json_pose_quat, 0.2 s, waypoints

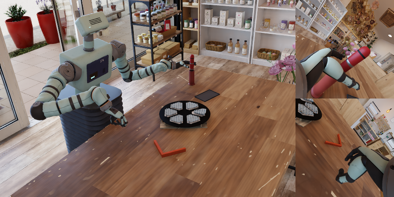R 503 -259 148, 0 0 -100, 98 18 0, 18, tips 14 18 91, 14 60 92, 5 36 62. L 442 595 155, 100 0 -3, 0 -100 8, 81, tips 13 10 103, 17 -87 105, 4 -89 105. Base. Camera 1436 -1172 1007, -55 68 -48, 80 59 -7
{"right": {"position": [0.503, -0.259, 0.148], "rotation": [0.000, 0.642, 0.767, 0.001], "gripper": 0.018, "thumb": [0.014, 0.018, 0.091], "index": [0.014, 0.060, 0.092], "middle": [0.005, 0.036, 0.062]}, "left": {"position": [0.442, 0.595, 0.155], "rotation": [0.027, 0.717, 0.029, 0.696], "gripper": 0.081, "thumb": [0.013, 0.010, 0.103], "index": [0.017, -0.087, 0.105], "middle": [0.004, -0.089, 0.105]}, "base": [0.000, 0.000, 0.000]}

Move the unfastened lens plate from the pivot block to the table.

{"right": {"position": [0.504, -0.260, 0.148], "thumb": [0.013, 0.018, 0.091], "middle": [0.005, 0.037, 0.062]}, "left": {"position": [0.389, 0.595, 0.155], "rotation": [0.028, 0.719, 0.026, 0.694], "thumb": [0.012, 0.010, 0.104], "index": [0.018, -0.089, 0.104], "middle": [0.004, -0.090, 0.105]}, "base": [0.000, -0.001, 0.000]}
